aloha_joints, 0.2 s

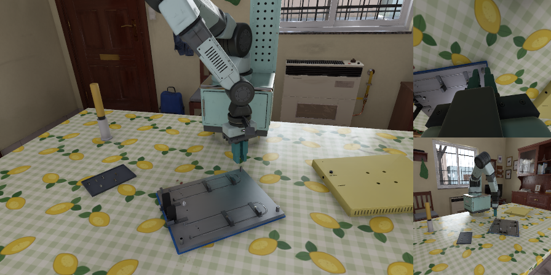R joints 24 58 41 143 71 -35 76, 266 48 819, 0 3 -100, -62 78 2, 14. Camera 1001 154 1282, -85 -25 -46, -26 96 -4
[0.413, 1.013, 0.721, 2.491, 1.239, -0.609, 1.322, 0.15]

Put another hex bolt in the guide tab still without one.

[0.395, 1.029, 0.720, 2.487, 1.231, -0.645, 1.372, 0.15]
